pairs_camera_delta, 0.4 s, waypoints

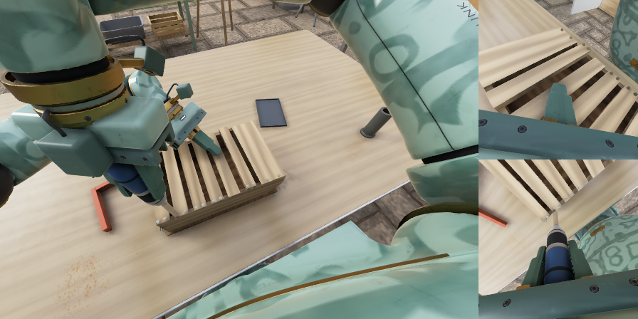R -130 38 235, -2 70 71, 100 8 -5, 32. L -62 -24 446, 74 61 28, -44 75 -49, 0. Base. Head -24 57. Camera 457, 0 -55 -84

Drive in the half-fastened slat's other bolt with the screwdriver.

R: position x=-2 y=+1 z=+0 rotation rx=-0.1 ry=-0.1 rz=+0.1 grip=-10 | L: position x=+0 y=+3 z=+5 rotation rx=+0.1 ry=-0.6 rz=+0.3 grip=+1 | base forward=+0 left=+0 turn_left=+0.0 | head pan=+0.1 tilt=+0.0
